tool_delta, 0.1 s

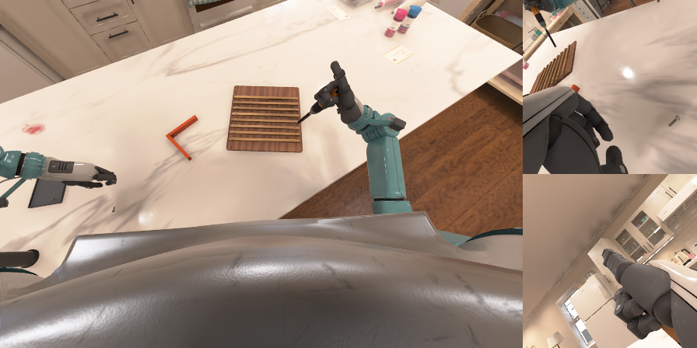R 115 309 305, -93 -13 -35, -27 -41 87, 0, tips 65 95 79, 22 38 60, 5 35 57. L -476 510 172, 0 100 0, -97 0 -24, 2, tips 18 -35 107, 18 -60 108, 7 -43 74. Base. Head -4 68. Camera 549, 0 93 38, 100 0 0

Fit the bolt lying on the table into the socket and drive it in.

R500500500500500500500t499501500i500502499m500504498 L500500500500500500501t500500500i500501500m500499499 B500500500
